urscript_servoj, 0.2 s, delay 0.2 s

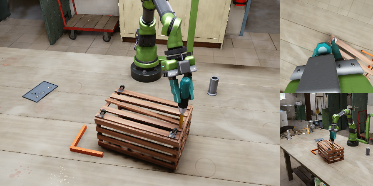R joints -13 25 6 73 -11 61 -30, 539 196 283, 44 26 -86, 50 -87 0, 34. Camera 1207 175 805, -78 -14 -61, -16 99 -1
servoj([-0.2309, 0.4290, 0.1035, 1.2816, -0.1969, 1.0670, -0.5178])
rq_move(163)

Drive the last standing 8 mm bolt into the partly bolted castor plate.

servoj([-0.2312, 0.4329, 0.1026, 1.2876, -0.1962, 1.0556, -0.5139])
rq_move(190)
